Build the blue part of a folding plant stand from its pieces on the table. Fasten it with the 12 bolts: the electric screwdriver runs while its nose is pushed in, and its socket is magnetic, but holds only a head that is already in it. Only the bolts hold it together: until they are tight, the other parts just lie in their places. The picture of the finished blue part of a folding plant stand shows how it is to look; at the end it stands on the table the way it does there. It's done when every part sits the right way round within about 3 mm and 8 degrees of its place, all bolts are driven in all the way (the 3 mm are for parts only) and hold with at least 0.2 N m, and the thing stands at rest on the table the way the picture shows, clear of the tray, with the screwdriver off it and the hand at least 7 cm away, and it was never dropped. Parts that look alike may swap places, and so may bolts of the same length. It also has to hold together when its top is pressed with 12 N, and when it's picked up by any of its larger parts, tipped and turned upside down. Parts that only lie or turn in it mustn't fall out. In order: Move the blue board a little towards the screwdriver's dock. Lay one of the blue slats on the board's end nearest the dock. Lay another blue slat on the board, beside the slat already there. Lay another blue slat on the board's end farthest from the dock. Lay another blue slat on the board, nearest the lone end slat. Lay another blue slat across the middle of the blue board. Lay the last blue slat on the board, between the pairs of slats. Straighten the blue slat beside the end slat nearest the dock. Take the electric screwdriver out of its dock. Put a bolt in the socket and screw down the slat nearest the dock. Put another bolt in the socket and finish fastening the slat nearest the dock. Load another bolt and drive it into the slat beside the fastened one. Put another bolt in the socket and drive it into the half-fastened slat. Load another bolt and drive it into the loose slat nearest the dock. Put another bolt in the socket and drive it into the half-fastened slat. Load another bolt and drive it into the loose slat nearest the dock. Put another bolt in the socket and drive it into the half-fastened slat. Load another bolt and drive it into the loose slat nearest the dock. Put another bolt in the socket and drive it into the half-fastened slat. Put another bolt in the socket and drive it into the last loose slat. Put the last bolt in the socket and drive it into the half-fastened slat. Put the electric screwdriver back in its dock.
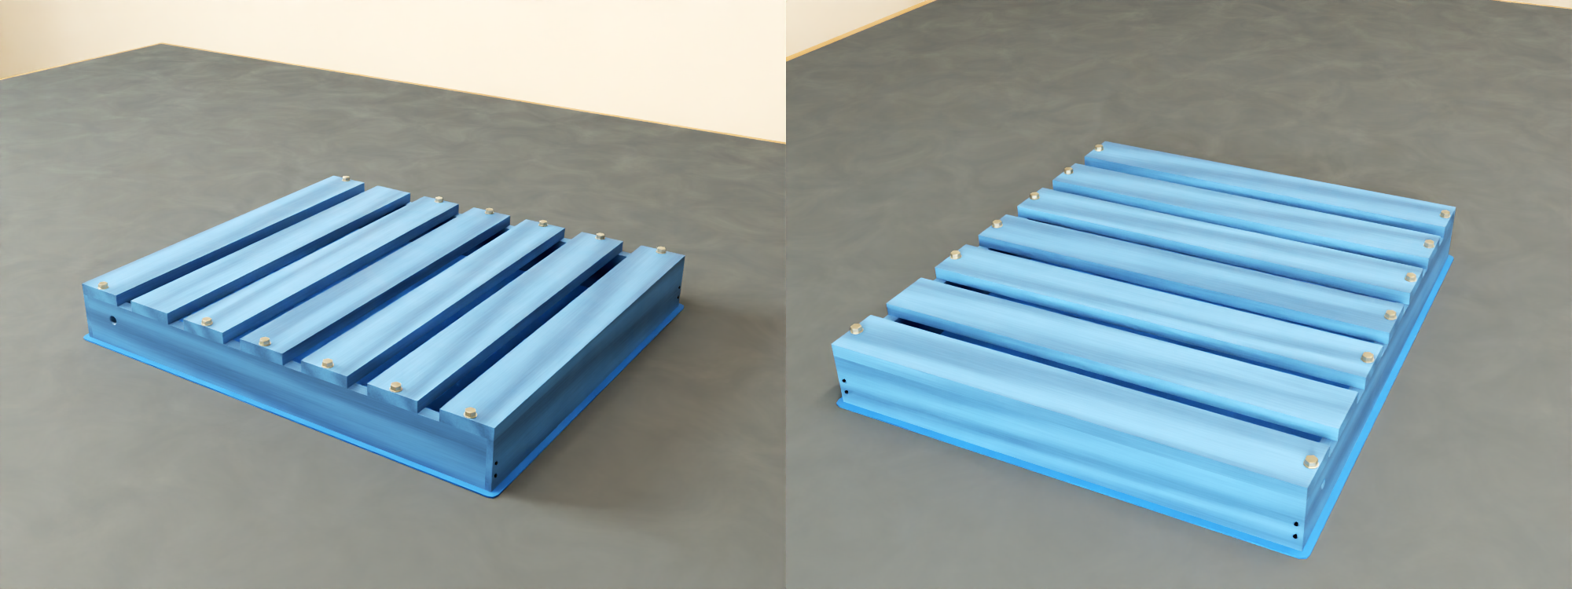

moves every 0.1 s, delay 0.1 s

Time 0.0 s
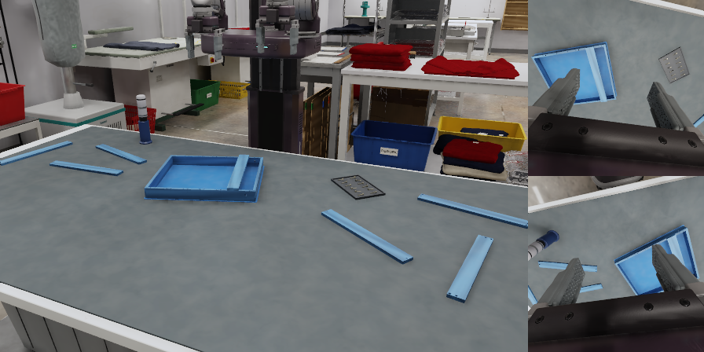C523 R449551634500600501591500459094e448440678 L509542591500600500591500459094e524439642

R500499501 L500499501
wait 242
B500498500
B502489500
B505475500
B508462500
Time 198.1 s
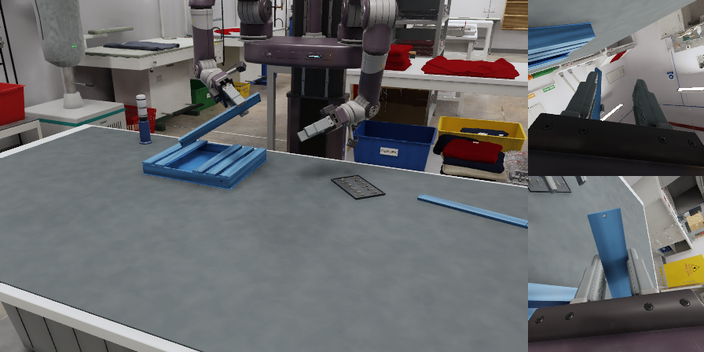C523 R481580563548542423491415448032e456488616 L530597556419530449531447421049e577512571

R469522500501504528500 L532508483501476489500
R468521503503504528500 L534508483503476489500
R469521506506503527500 L535508484505476490500
R469522509508501527500 L535508484507475491500
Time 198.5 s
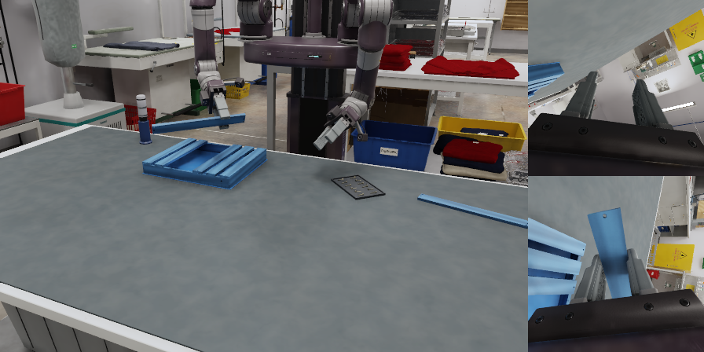C523 R467590563523558422523419446032e457488616 L544601549448543426547442433049e573509573

R470522514511500526500 L536509484510475494500
R471521519513499525500 L535509484512476497500
R475519523515497524500 L534508486513476501500
R478519527517496522500 L533507487514477504500
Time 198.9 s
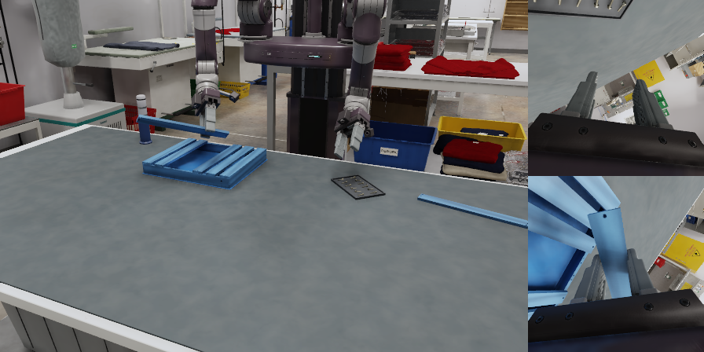C523 R454600569499575433551443436032e458488616 L560605542480559422564448444049e571503572

R484518530519494519500 L531507488514478507500
R490518533521493516500 L529507489514478509500
R498516535522490510500 L528507489513478511500
R506515536522487505500 L528507490513478511500
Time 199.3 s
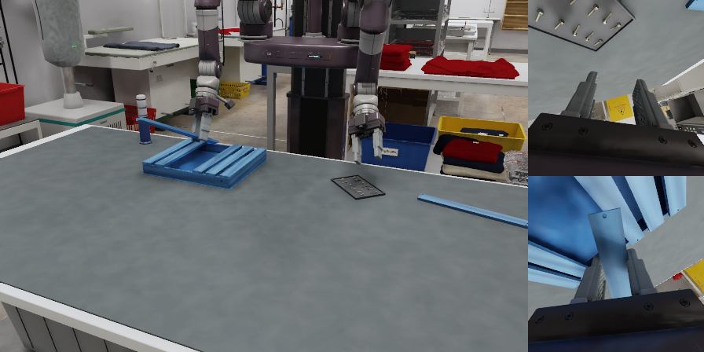C523 R448608583484589456569478431032e460488616 L574609536497573432586467460049e577497570

R513513536521485501500 L527507490513478511500
R518512536521484497500 L526506490512477511500
R519510534519485495500 L526506491512477510500
R518510531516487495500 L527506491512478510500
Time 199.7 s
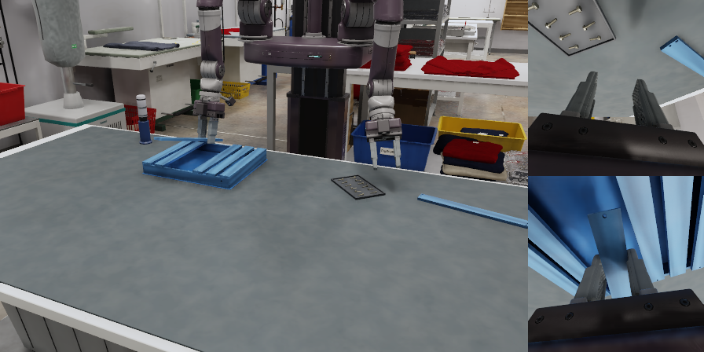C523 R454614598492598483584497446032e462489615 L586613531504585447599489489049e584495569

R514510524512490495500 L527506491511478509500
R510510517509493496500 L526506492511477508500
R505509511505496498500 L526505492511477508500
R502509505502498499500 L526505491511478508500
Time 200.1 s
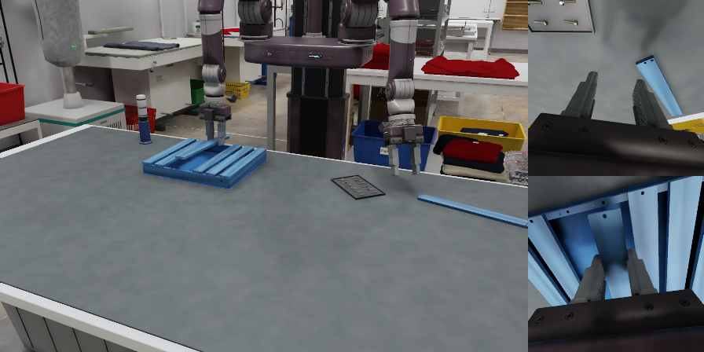C523 R459619607500600499591500458032e462493613 L598616527507593465597502523049e592496567

R500507502 L526505492511478508500
R499504501 L526505493511477507500
L526506493511477505500
L525506492511478504500
